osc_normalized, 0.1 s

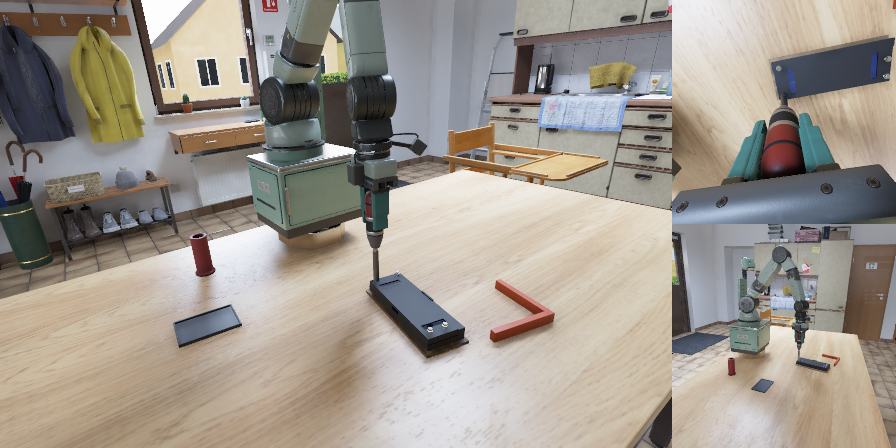R 364 -61 929, 1 1 -100, 98 -22 0, 35. Camera 888 -491 1195, -78 50 -37, 56 82 -6

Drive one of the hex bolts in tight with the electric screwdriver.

[0.000, 0.000, 0.000, 0.000, 0.000, 0.000, 1.00]
